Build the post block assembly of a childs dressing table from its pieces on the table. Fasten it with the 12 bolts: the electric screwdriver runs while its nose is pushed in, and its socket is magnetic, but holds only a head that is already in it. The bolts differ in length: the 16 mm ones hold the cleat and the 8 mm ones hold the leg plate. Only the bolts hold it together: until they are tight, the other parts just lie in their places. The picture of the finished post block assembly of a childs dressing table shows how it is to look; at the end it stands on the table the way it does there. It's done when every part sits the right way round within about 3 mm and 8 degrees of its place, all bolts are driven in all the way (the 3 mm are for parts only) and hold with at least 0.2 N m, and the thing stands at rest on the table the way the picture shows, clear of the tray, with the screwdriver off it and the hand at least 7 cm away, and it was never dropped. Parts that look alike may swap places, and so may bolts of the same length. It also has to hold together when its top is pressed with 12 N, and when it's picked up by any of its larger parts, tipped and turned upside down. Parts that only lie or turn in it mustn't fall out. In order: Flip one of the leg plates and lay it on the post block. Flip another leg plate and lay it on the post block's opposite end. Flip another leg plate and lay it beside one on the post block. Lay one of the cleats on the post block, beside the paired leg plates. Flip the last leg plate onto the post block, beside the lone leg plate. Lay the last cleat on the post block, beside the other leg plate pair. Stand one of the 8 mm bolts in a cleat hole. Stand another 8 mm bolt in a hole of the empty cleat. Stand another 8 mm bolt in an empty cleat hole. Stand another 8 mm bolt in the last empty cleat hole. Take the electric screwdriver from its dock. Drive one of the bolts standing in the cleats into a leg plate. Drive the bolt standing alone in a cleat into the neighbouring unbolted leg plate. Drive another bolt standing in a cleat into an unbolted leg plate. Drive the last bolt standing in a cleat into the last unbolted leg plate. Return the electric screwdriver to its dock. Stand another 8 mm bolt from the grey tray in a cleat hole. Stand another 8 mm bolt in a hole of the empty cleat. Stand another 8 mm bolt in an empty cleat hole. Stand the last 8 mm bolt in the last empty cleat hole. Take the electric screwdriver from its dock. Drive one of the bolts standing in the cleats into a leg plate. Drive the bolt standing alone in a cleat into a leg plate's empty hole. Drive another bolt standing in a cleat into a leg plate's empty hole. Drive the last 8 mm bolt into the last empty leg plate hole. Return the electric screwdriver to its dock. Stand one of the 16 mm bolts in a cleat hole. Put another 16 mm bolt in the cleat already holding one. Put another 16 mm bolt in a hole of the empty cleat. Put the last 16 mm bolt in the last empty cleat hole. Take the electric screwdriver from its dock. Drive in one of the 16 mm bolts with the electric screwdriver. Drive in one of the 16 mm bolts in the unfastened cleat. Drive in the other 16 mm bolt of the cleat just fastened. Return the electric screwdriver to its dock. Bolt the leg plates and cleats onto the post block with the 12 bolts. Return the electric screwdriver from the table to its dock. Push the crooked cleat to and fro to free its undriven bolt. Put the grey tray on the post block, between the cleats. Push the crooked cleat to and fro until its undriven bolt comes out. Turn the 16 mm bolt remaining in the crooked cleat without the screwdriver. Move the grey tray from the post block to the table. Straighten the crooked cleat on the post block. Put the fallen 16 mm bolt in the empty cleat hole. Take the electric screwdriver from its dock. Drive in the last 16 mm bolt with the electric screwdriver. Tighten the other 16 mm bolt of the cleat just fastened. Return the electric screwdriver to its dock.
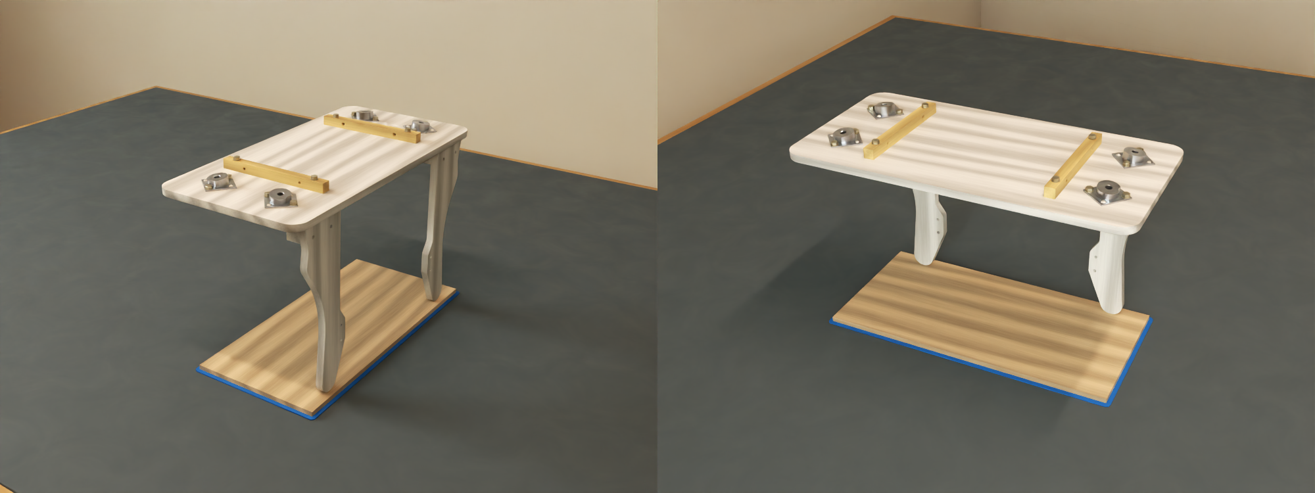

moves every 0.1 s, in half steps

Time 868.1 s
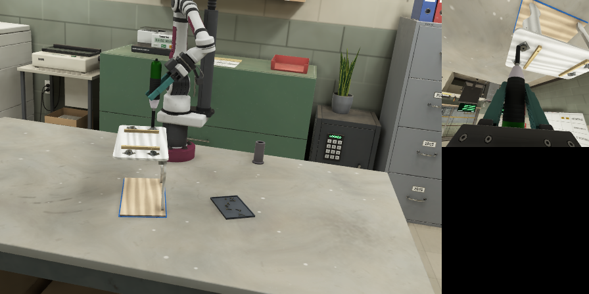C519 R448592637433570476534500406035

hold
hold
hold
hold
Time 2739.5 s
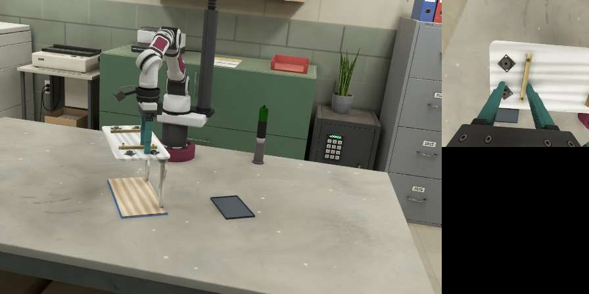C519 R454618582499600500466500594046

hold
hold
hold
hold
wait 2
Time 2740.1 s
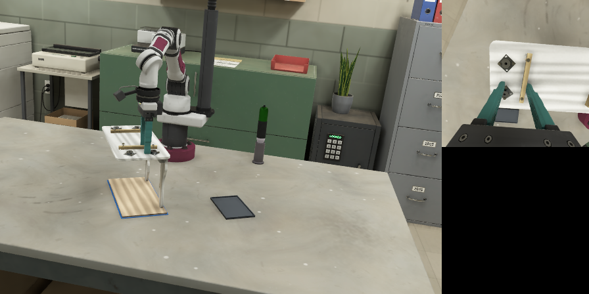C519 R454618582499600500466500594046

hold
hold
hold
hold
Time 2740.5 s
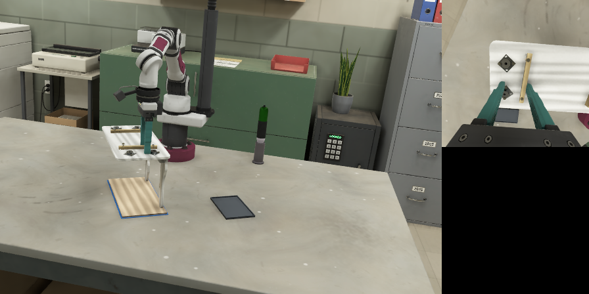C519 R454618582499600500466500594046

hold
hold
hold
hold
hold
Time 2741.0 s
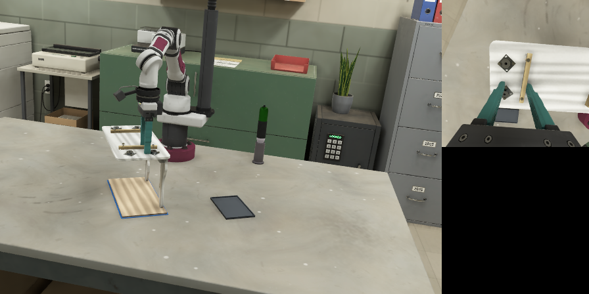C519 R454618582499600500466500594046

hold
hold
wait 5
R498502501501498502524
hold
